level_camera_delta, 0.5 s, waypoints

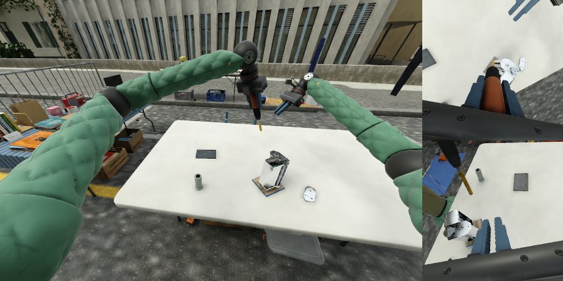R 359 307 717, -67 72 -20, -28 1 96, 10. L 198 224 611, 37 92 13, 72 -20 -67, 30. Base. Camera 676, 0 56 83, 100 0 0

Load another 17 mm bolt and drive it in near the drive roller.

R410574518481533471501 L380475566538553483470 B500500500
